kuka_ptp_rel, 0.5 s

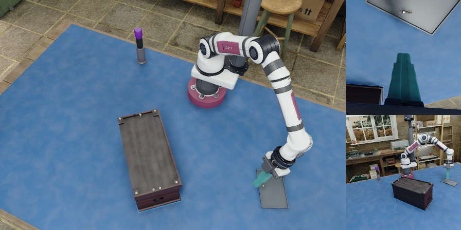R joints -51 47 83 -42 62 95, 360 318 85, 26 -22 -94, 71 71 3, 0. Camera 835 221 1068, -51 -24 -82, -42 91 0

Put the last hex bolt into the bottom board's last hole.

PTP_REL {A1 0.16, A2 4.91, A3 -1.26, A4 11.05, A5 -4.93, A6 -0.85}
GRIP(0.1)
